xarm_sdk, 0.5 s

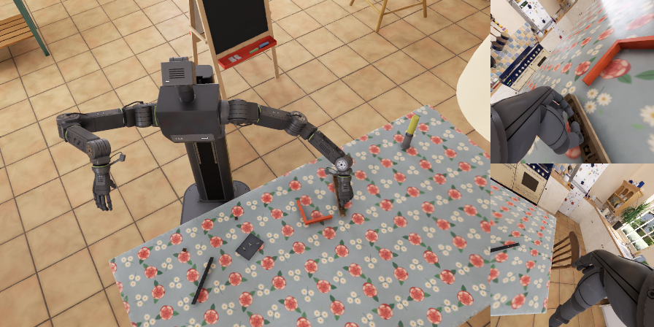R 505 -260 1197, 0 0 -100, 100 0 0, 81, tips 13 -10 103, 18 89 104, 3 89 105, -11 90 102, -24 88 86. L 294 681 781, 4 0 -100, -100 -6 -4, 5, tips 15 -26 90, 15 -49 92, 6 -38 52, -8 -36 47, -18 -35 43. Base. Camera 1354 347 2513, -60 -6 -80, -1 100 -6
right.set_servo_cartesian([504.5, -259.6, 1196.5, -179.8, 0.1, 90.1])
right.set_gripper_position(850)
right.move_thumb(12.5, -10.3, 103.3)
right.move_index(17.8, 89.0, 104.3)
right.move_middle(3.3, 89.5, 105.3)
right.move_ring(-10.5, 89.9, 102.2)
right.move_little(-23.7, 87.8, 85.8)
left.set_servo_cartesian([293.9, 681.2, 781.2, -177.5, 0.0, -86.3])
left.set_gripper_position(49)
left.move_thumb(14.6, -26.2, 90.3)
left.move_index(15.2, -48.7, 91.6)
left.move_middle(5.7, -38.0, 52.5)
left.move_ring(-8.3, -35.7, 47.3)
left.move_little(-18.2, -35.4, 43.0)
base.move(0.0, 0.0, 0.0)

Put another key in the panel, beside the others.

right.set_servo_cartesian([504.5, -259.7, 1196.5, -179.8, 0.0, 90.1])
left.set_servo_cartesian([292.7, 681.3, 778.7, -177.5, 0.1, -86.2])
left.set_gripper_position(5)
left.move_thumb(14.3, -31.2, 88.4)
left.move_index(16.1, -42.8, 88.2)
left.move_middle(5.7, -37.7, 52.7)
left.move_ring(-8.4, -35.1, 47.3)
left.move_little(-17.9, -35.4, 43.1)
base.move(0.0, -0.1, 0.0)
